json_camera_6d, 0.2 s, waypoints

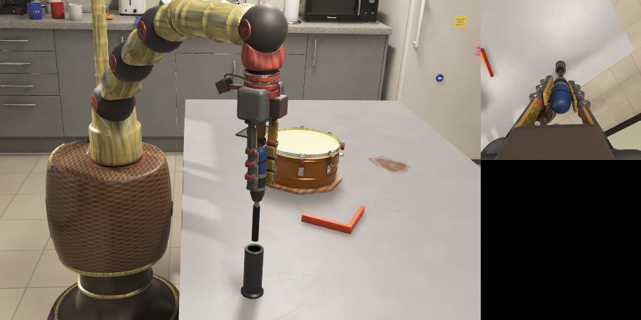R 33 31 1035, -2 93 38, -50 32 -81, 30. Base. Camera 694, 3 -92 -39
{"arm": {"position": [0.033, 0.031, 1.035], "rotation": [0.865, 0.209, -0.456, -0.501, 0.317, -0.805], "gripper": 0.030}, "base": [0.000, 0.000, 0.000]}

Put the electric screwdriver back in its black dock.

{"arm": {"position": [0.031, 0.044, 1.040], "rotation": [0.864, 0.216, -0.455, -0.503, 0.324, -0.801], "gripper": 0.000}, "base": [0.000, 0.000, 0.000]}
